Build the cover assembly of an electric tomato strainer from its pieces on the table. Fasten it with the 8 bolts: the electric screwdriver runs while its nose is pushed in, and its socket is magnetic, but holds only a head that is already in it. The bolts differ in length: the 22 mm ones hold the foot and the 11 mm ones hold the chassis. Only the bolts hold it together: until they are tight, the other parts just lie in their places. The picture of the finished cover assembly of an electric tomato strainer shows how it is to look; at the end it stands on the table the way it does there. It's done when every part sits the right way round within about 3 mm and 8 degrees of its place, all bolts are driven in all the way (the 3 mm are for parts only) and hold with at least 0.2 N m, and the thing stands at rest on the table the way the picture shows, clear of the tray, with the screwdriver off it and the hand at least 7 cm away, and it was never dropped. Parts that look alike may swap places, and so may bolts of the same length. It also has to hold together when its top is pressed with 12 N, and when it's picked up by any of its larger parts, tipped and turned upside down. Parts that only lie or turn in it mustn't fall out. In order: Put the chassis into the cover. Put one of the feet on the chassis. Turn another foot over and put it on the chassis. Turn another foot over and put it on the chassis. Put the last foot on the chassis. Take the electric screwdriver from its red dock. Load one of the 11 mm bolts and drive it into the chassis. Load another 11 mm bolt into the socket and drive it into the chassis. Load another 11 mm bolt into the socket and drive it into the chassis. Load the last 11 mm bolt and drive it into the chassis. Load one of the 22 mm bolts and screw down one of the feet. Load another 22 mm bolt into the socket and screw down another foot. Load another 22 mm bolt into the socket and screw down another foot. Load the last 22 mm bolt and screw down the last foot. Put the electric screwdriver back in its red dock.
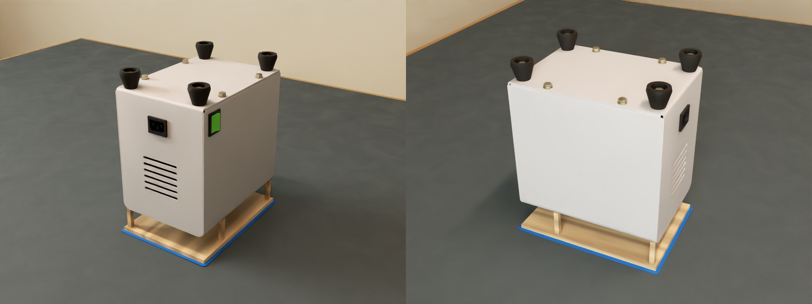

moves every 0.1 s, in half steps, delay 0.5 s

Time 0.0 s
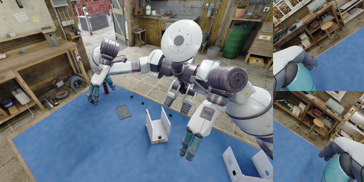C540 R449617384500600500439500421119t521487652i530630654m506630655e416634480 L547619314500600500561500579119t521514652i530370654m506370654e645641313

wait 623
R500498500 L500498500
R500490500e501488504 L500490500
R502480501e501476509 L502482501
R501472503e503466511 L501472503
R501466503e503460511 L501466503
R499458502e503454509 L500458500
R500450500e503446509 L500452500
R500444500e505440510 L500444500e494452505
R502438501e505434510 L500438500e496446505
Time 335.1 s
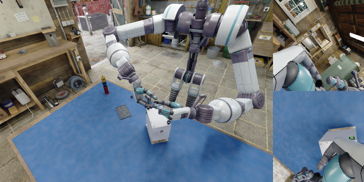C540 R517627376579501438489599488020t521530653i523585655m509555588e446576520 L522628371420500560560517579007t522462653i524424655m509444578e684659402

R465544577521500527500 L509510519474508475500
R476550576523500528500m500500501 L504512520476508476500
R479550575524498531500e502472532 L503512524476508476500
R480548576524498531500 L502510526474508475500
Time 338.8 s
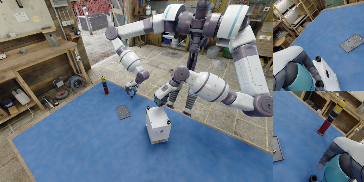C540 R478699478499600500411499546019t521531653i523585655m509555592e448581538 L534658401507600504592492538007t522462653i524424655m509444578e657635366

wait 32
L499506497499500497500
L497512497
L497512497501500498500
L498508499
L500504500
L500502500
hold
hold
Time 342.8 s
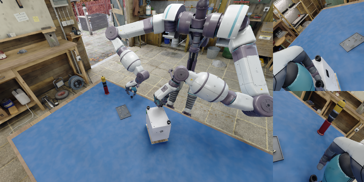C540 R478699478499600500411499546019t521531653i523585655m509555592e448581538 L534659400508600504592491538007t522462653i524424655m509444578e657635366

hold
hold
hold
hold
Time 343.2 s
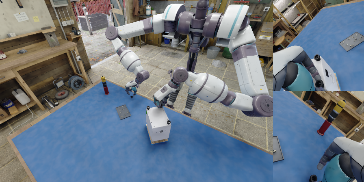C540 R478699478499600500411499546019t521531653i523585655m509555592e448581538 L534660400509600504592491538007t522462653i524424655m509444578e657635367

hold
hold
hold
hold
hold
hold
hold
hold
Lt501488497
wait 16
Li501509498
Lt501491497i501508498
Lt500497499i500503499
Lt500501500i500501500
Li500500499
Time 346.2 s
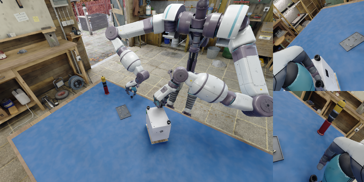C540 R478699478499600500411499546019t521531653i523585655m509555592e448581538 L534660400509600504592491538007t521462653i524424655m509444578e657635367

Lt500501500i500499500
Li500499500
Lt500502500i499497500
Lt500506500i499492500m500500502
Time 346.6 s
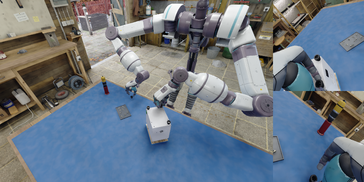C540 R478699478499600500411499546019t521531653i523585655m509555592e448581538 L534660400509600504592491538008t521462653i524423655m509444578e657635366

Li499491500m500504505
Lm500501510
L500498500t500501500m500502509
L502480501i500497500m499499508
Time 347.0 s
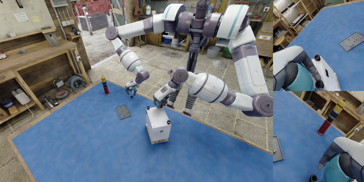C540 R478699478499600500411499546019t521531653i523585655m509555592e448581538 L534660400509600504592491538011t521464653i523422655m509444578e657635367

L505458497i500499500m499499504e489482482
Re497496495 L527452481i500502500m500500503
L554460460m500499502
L573470447
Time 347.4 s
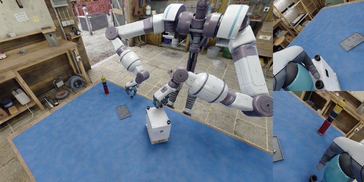C540 R478699478499600500411499546019t521531653i523585655m509555592e448581538 L534660400509600504592491538019t521469653i522414655m509446587e657635366

L579480441
L582486440
L582488440
L584490438
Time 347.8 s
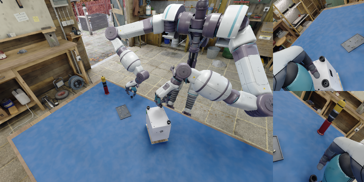C540 R478699478499600500411499546019t521531653i523585655m509555592e447581538 L540651396508600504592491538019t521469653i523414655m509446592e662630362

L585492435e613424508
L584490432
L582488433
L575486440
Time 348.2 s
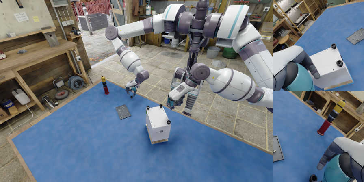C540 R478699478499600500411499546019t521531653i523585655m509555592e447581538 L555648385508600504592491538019t521469653i523414655m508445593e679622361

L569488446
L555490459
L539492470
R500500500 L520496483
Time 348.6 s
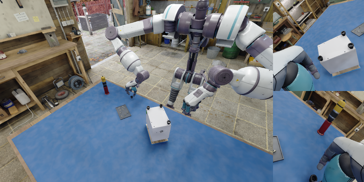C540 R478699478499600500411499546019t521531653i523585655m509555592e447581538 L575645369508600504592491538019t521469653i523414655m508445593e708602364

hold
hold
L500500500
hold
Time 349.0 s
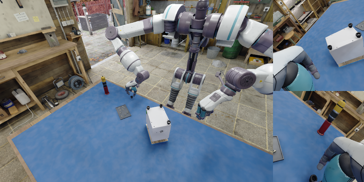C540 R478699478499600500411499546019t521531653i523585655m509555592e447581538 L587643360508600504592491538019t521469653i523414655m508445593e722588368

hold
hold
hold
hold
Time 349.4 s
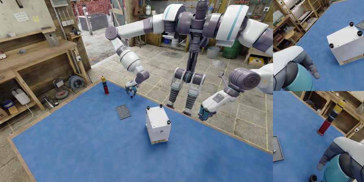C540 R478699478499600500411499546019t521531653i523585655m509555592e447581538 L588643359508600504592491538019t521469653i523414655m508445593e723587369

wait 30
R500502500
R499518504
R498534506
R500536506
R501528503
R501516503
hold
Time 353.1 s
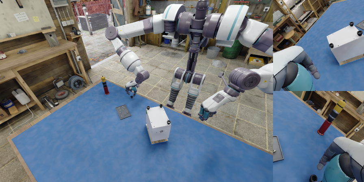C540 R478700478499600500411499546019t521531653i523585655m509555592e447581537 L588643359508600504592491538019t521469653i523414655m508445593e723587369

hold
R500500500t500501500
Rt500505500i500496500
Rt500508500i500493500
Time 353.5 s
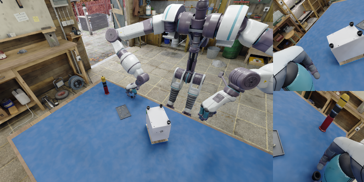C540 R478707479499600500411499546019t521531653i523585655m509555592e448585536 L588643359509600504592491538019t521469653i523414655m508445593e723587369

Rt500510500i501490500
Rt500501500i500497500
Rt500503499i500497499m500500499
Rt501507498i501493498m500499496
Rt501511497i501490497
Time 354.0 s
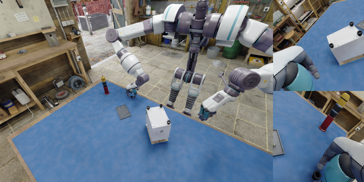C540 R478707479499600500411499546015t521533653i523584655m509555592e448585536 L588643359509600504592491538019t521469653i523414655m508445593e723587369

Rm500500496
Rt501511497m500500496
Ri501491498m500500496
Rm500500496
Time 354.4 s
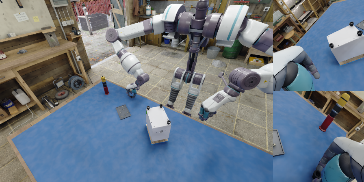C540 R478707479499600500411499546008t521538653i523578654m509555592e448585536 L588643359509600504592491538019t521469653i523414655m508445593e723587369

Rt501509498m500500496
Rm500500496
Rm500500496
hold
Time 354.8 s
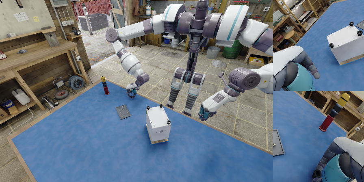C540 R478707479499600500411499546005t521540652i524577654m509554587e448585536 L588643359509600504592491538019t521469653i523414655m508445593e723587369

Rm500501498
hold
Rm500501499
hold
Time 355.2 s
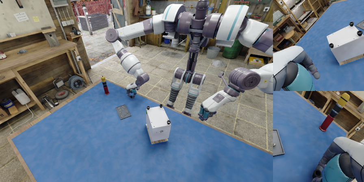C540 R478707479499600500411499546005t521540653i524576654m509554582e448585536 L588643359509600504592491538019t521469653i523414655m508445593e723587369

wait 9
Rt502510497
hold
hold
hold
Rt501509498
hold
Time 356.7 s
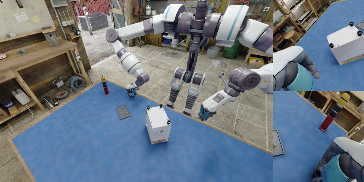C540 R478707479499600500411499546006t521540653i524576654m509556579e448585536 L588643359509600504592491538019t521469653i523414655m508445593e723587369

hold
hold
hold
hold
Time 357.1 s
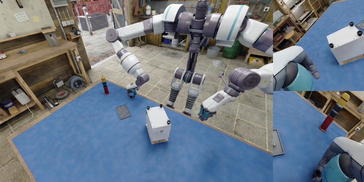C540 R478707479499600500411499546005t522541652i524577655m509556579e448585536 L588643359509600504592491538019t521469653i523414655m508445593e723587369

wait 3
R500496500
R499476497
R498452493500498500500
R496432480499492502500e495462515
R491422468499486502500
R490418453499482502500
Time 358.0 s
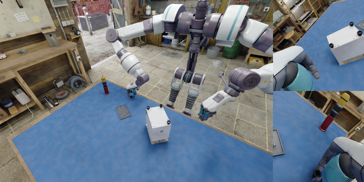C540 R478707479499600500411499546005t522540653i524577654m509556579e448585536 L588643359509600504592491538019t521469653i523414655m508445593e723587369

R490422446500478500500
R488418440499476502500e494458494
R485418441499478502500
R484418438499478502500
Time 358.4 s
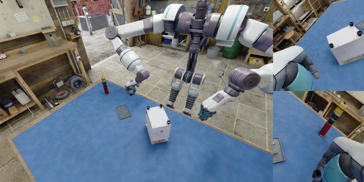C540 R477695476499600500410499543005t522540653i524577654m509556579e447580539 L588643359508600504592491538019t521469653i523414655m508445593e723587369

R482422436499476502500
R488426431497474501500e497460484 L500500500
R496432425497474501500
R509440417497472503500
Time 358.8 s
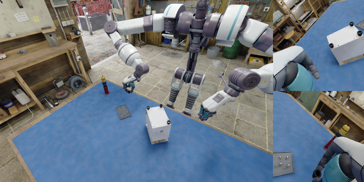C540 R475677464498600499404498527005t522540653i524577654m509556579e446571539 L588643359509600504592491538019t521469653i523414655m508445593e723587369

R519448412497468503500
R532460411499468502500
R543470411497468501500e499478422
R552482414497470503500
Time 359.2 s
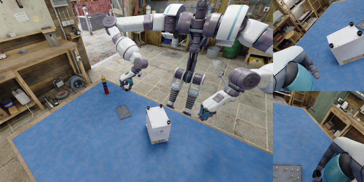C540 R472661450497600498401497510005t522540653i524577654m509556579e445562537 L588643359509600504592490538019t521469653i523414655m508445593e723587369

R557492417497470503500
R561498419497470501500
R561502420497470501500e513496418
R559502420497470501500
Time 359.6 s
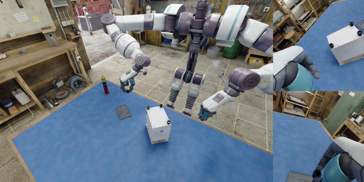C540 R478650429496600496401495484005t522540653i524577654m509556579e444555521 L588643359509600504592490538019t521469653i523414655m508445593e723588368

R555500417497470501500
R555502417497470501500
R556500415496472501500e523496427
R555500410496472501500
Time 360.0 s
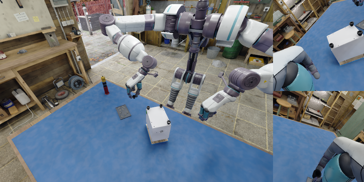C540 R491649411495600494408493462005t522540653i524577654m509556579e446554502 L588643359509600504592490538019t521469653i523414655m508445593e723588368

R554500408497470501500
R549504411497470501500
R543508415497472501500
R535522423497476501500
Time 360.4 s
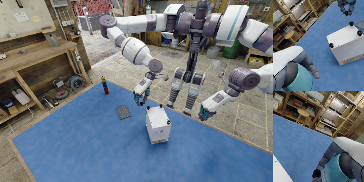C540 R503649392495600492418491443005t522540653i524577654m509556579e451554485 L588643359509600504592490538019t521469653i523414655m508445593e723588369

R525532432496480501500
R511540459496488499500e512522474
R498540485
R496526499
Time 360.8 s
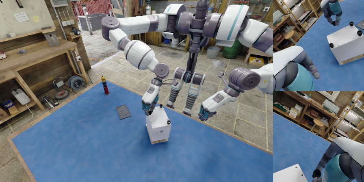C540 R514650373495599490432489427005t522540653i524577654m509556579e457553470 L588643359509600504592490538019t521469653i523414655m508445593e723587369

hold
hold
hold
R500502500
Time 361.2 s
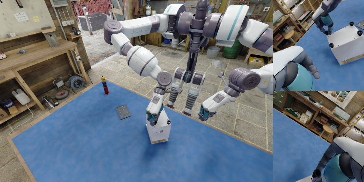C540 R517658363495599489440489421005t522540653i524577654m509556579e460558463 L588643359509600504592490538019t521469653i523414655m508445593e723587369

hold
hold
hold
hold
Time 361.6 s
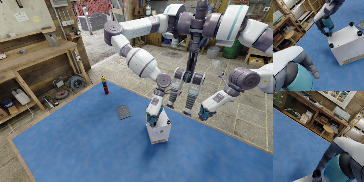C540 R517659363496599488439488421005t522540653i524577654m509556579e460558463 L588643359509600504592491538019t521469653i523414655m508445593e723587369

hold
hold
hold
hold
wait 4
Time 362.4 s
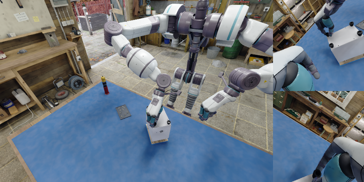C540 R517659363496599488439488421005t522540653i524577654m509556579e460559463 L588643359509600504592491538019t521469653i523414655m508445593e723587369

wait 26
Rt500509498
hold
Rt501510497i502489497
Rt501511497
hold
hold
R498506499
R499512497503500499500
R499512497t502510497
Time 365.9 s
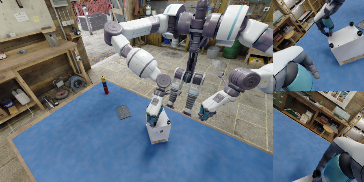C540 R517659363496599488439488421005t521541653i524576654m509556579e460559463 L588643359509600504592491538019t521469653i523414655m508445593e723587369

R499508497
hold
hold
hold
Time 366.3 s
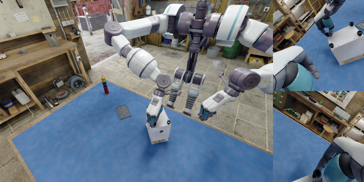C540 R517660363496599489439489421005t521541653i524576654m509556579e460559463 L588643359509600504592491538019t521469653i523414655m508445593e723587369

hold
Rt503510498
hold
hold
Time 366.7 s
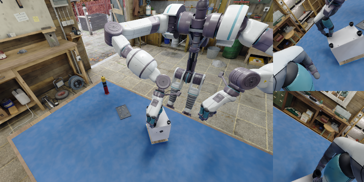C540 R517660363497599490439490421005t521541652i524576654m509556579e460559463 L588643359509600504592491538019t521469653i523414655m508445593e723587369

hold
hold
hold
hold
hold
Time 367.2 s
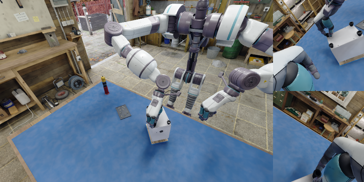C540 R517660363497599490439490421005t521541653i524576654m509556579e460559463 L588643359509600504592491538019t521469653i523414655m508445593e723587369

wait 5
Rt503510498
Ri501489497
hold
R500510500
Rt503510497
hold
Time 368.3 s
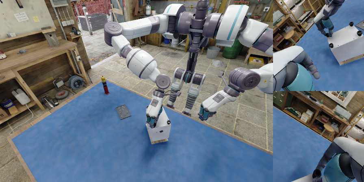C540 R517660363497599490439490421005t521541653i524576654m509556579e460559463 L588643359509600504592491538019t521469653i523414655m508445593e723587369

hold
hold
R501508498
hold
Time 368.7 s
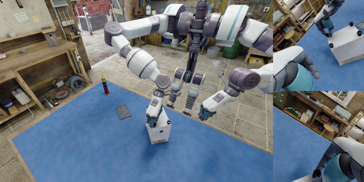C540 R517660363497599490439490421005t521541653i524577655m509556579e460559463 L588643359509600504592491538019t521469653i523414655m508445593e723587369

hold
hold
hold
hold
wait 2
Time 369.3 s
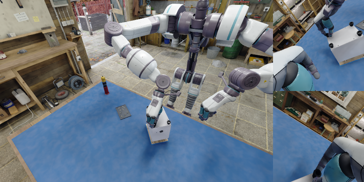C540 R517660363497599490439490421004t522541653i524577655m509556579e460559463 L588643359509600504592491538019t521469653i523414655m508445593e723587369

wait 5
Rt502505499i501494498
Rt499500500i500499500
Rt500499500i500501500
hold
Rt500498500i500500499
Ri500500499
Rt500493501i499504500m500500501
Rt500489501i499507500m500499506
Rt500487501i499507500m500498509
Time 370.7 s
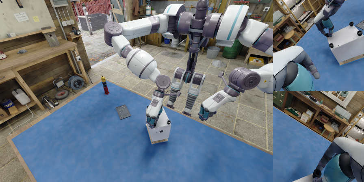C540 R517660363497599490439490421006t521541652i523579655m509556579e460559463 L588643359509600504592491538019t521469653i523414655m508445593e723587369

Rt501485501i500503500m500498509
Rt500486502m500500507
Rt500487502i500499500m500501505
R501500503t500488502i500499500m500500503
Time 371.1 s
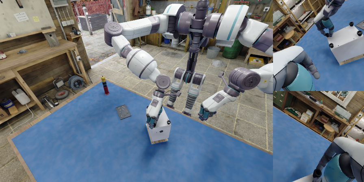C540 R517660363496599489439490421008t521540652i523581655m509556579e460559463 L588643359509600504592491538019t521469653i523414655m508445593e723587369

R501486503m499500502
R501468503
R500454500t500502500
R500456500t500507500
